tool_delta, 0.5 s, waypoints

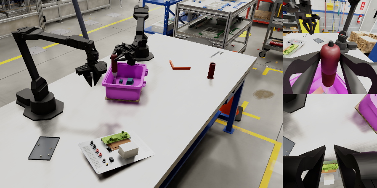R -218 651 1156, 2 100 -1, 79 -1 62, 18. L -137 623 1409, -68 25 -69, -71 0 70, 35. Camera 852, 2 52 86, 100 -3 0

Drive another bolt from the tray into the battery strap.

R500500501500500500499 L498500501499499500490
